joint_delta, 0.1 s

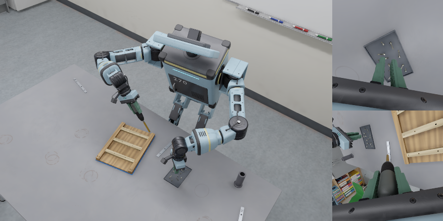R joints 106 50 -68 111 -74 75 59, 473 -133 1017, 0 57 -82, 0 -82 -57, 31. L joints 108 31 -93 79 -96 81 4, 581 185 832, 0 0 -100, -71 -70 0, 13. Torso joints 407. Base. Camera 1486 517 2212, -65 -30 -70, -48 87 7

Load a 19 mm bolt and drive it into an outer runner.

R497500499499500498498469 L484478499474491489692500 T502 B500500500
